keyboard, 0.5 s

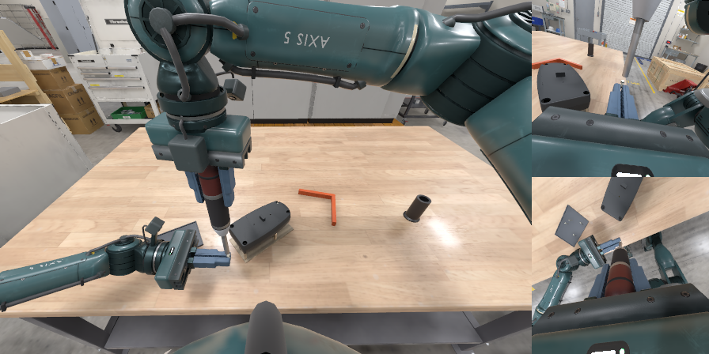R -78 209 215, -1 100 0, 99 1 -17, 34. L -88 400 215, 100 6 0, 0 0 -100, 2. Base. Head 0 39. Camera 1277, 0 63 78, 100 0 0

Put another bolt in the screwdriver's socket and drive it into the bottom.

R> d1 f12 w1 x34 L> z3
